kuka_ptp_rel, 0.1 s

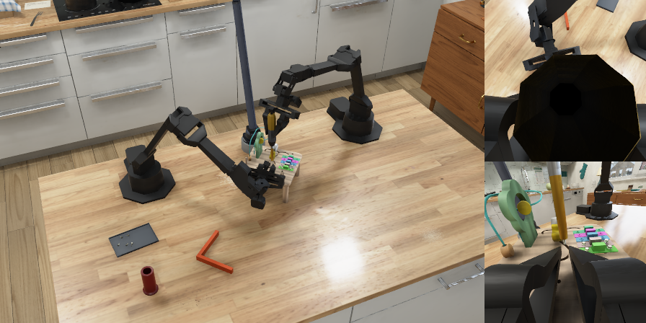R joints 39 35 90 73 90 56, 276 -47 119, -73 64 -25, 67 75 -3, 9. L joints 70 21 59 -5 73 9, 265 -43 260, 24 -41 -88, -87 -49 -1, 28. Camera 1589 -671 1310, -73 28 -63, 37 93 -1

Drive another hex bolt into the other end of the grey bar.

R: PTP_REL {A1 -0.90, A2 -1.31, A3 1.43, A4 -1.00, A5 -0.22, A6 1.47}
L: PTP_REL {A1 -0.12, A2 0.04, A3 -0.34, A4 0.59, A5 0.32, A6 -0.85}
L: GRIP(22.6)
